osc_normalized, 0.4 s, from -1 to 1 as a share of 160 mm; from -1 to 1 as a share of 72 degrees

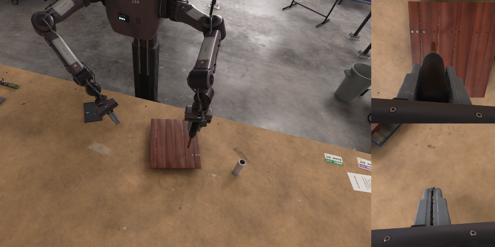R 504 42 39, 24 64 -73, 85 -50 -15, 2. L 573 453 230, -1 -3 -100, 20 -98 3, 33. Base. Camera 1228 452 1038, -64 -4 -77, -21 97 12

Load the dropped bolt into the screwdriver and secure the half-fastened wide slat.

[-0.004, -0.037, 0.027, 0.169, -0.202, 0.098, 1.00, -0.083, -0.554, 0.011, -0.058, 0.011, -0.095, 0.99, 0.000, 0.000, 0.000]
